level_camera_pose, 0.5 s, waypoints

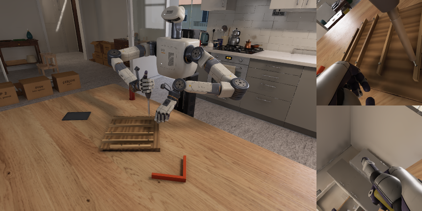R 0 304 934, 91 -20 -37, -41 -26 -87, 0, tips 66 94 80, 22 40 81, 5 39 79, -11 38 77, -29 45 75. L 31 521 878, 0 100 0, 71 0 70, 3, tips 17 -34 106, 18 -60 108, 6 -43 75, -10 -40 66, -21 -39 59. Base. Camera 564, 1 43 90, 100 -1 0
R500576483591480463459474413000t500500500i500500500m500500500r500500500l500500500 L508630469500600500571500570003t500500500i500500500m500500500r500500500l500500500 B500500500

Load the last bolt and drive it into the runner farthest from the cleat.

R500577483591481463459474413000t499500501i500500496m500500494r499501495l500500499 Li500501499l499500500
